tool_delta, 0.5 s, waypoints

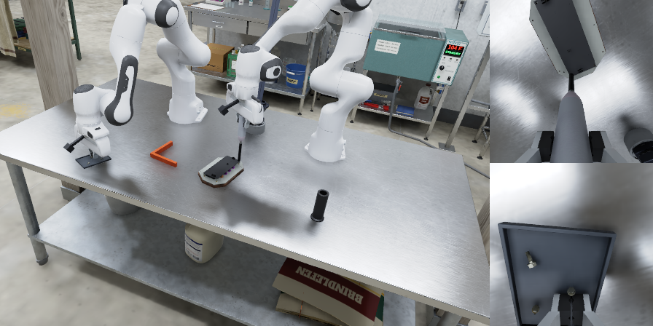R -542 826 1272, -1 100 -1, -76 0 65, 2. L 45 635 1280, -1 100 -1, -56 0 83, 32. Camera 842, 5 54 84, 100 -8 0

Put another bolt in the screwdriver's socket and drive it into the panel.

R500500500500500500498 L500500499500499500468
